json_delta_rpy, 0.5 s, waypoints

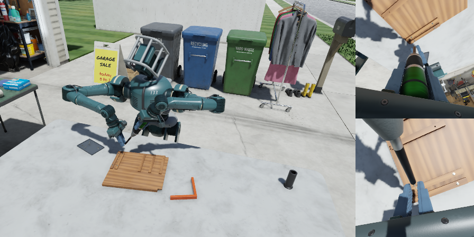R 385 -32 105, 0 36 -93, 100 0 0, 12. L 388 80 241, 0 -57 -82, 79 -51 35, 35. Base. Camera 1360 533 930, -83 -21 -51, -27 96 4

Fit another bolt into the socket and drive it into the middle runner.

{"right": {"position": {"x": 0.0, "y": -1.1, "z": 4.5}}, "left": {"position": {"x": 5.0, "y": 8.8, "z": 11.3}, "rotation": {"roll": 2.5, "pitch": -1.5, "yaw": -2.5}, "grip": 0.00}, "base": {"forward": -0.1, "left": 0.0, "turn_left": 0.0}}
